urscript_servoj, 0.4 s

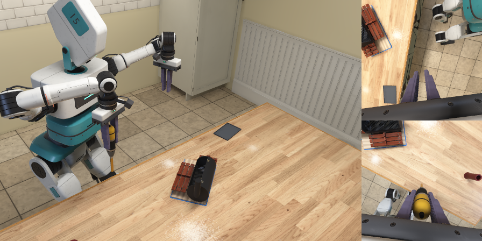R joints 137 41 -112 98 -55 96 51, 422 -212 303, 0 0 -100, 0 -100 0, 36. L joints 115 60 -79 109 -66 116 -35, 372 290 298, 0 -1 -100, -100 1 0, 17. Torso joints 279. Base. Camera 1100 -1004 1094, -37 75 -55, 88 47 6
servoj([2.3879, 0.7241, -1.9619, 1.7038, -0.9630, 1.6793, 0.8929]) # right
rq_move(184) # right
servoj([2.0004, 1.0494, -1.3785, 1.8944, -1.1536, 2.0161, -0.6143]) # left
rq_move(222) # left
set_torso([0.279])
set_base([0.000, 0.000, 0.0000])

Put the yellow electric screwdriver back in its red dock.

servoj([2.4074, 0.7301, -1.9480, 1.6548, -0.9537, 1.7343, 0.8579]) # right
rq_move(203) # right
set_base([0.000, 0.000, 0.0002])
